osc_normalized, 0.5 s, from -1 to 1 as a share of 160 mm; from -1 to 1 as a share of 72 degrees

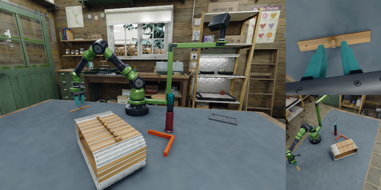R 18 -439 47, 0 0 -100, 91 -42 0, 30. Camera 864 198 366, -95 -17 -26, -18 98 0

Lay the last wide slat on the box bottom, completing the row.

[0.004, 0.000, -0.098, 0.000, -0.001, -0.010, 0.37]
